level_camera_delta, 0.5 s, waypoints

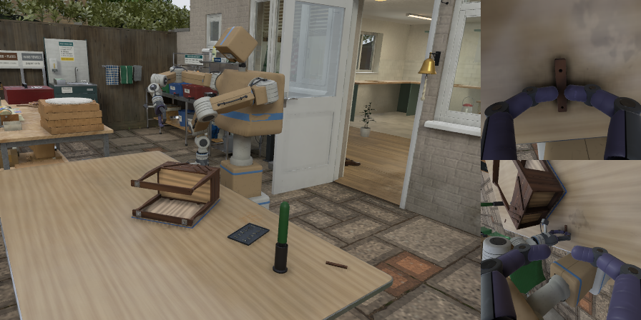R -396 373 1918, 32 70 -64, -31 71 63, 23, tips 0 -20 130, 0 20 131. L -175 652 1762, 0 100 0, -51 0 86, 6, tips 0 12 129, 0 -11 129. Base. Camera 654, 1 28 96, 100 -4 0

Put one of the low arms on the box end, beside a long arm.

R500500500500500500501t500501500i500500500 L498444494500500500494t500492497i500511495 B500500500
